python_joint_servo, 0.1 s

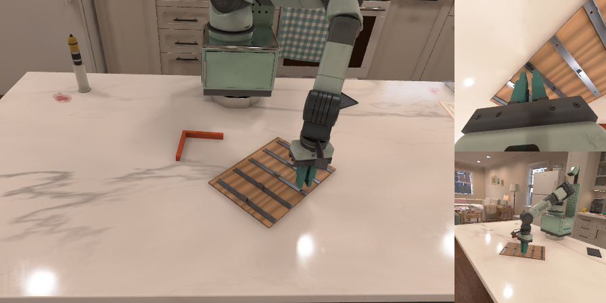R joints -50 76 -50 85 68 53 149, 515 155 40, 0 0 -100, 14 -99 0, 13. Camera 1155 -93 649, -78 5 -62, 3 100 4
arm.servo_j([-0.866, 1.319, -0.867, 1.487, 1.184, 0.922, 2.601])
arm.gripper.move(0.013)

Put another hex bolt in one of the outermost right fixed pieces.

arm.servo_j([-0.929, 1.241, -0.838, 1.606, 1.173, 0.864, 2.411])
